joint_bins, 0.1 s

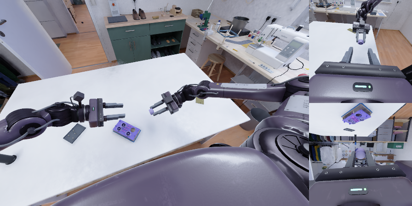R joints 78 75 -107 113 -17 44 42, 403 -116 194, -2 95 -31, -99 -6 -10, 30. L joints 88 70 -104 124 -18 30 -116, 404 36 270, 1 -93 -36, -100 0 -2, 46. Torso joints 720. Base. Camera 124 -24 662, 56 -19 -81, -33 -95 0

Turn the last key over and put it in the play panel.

112 119 135 123 154 136 150 59 128 128 128 128 128 128 128 107 128 128 128 128
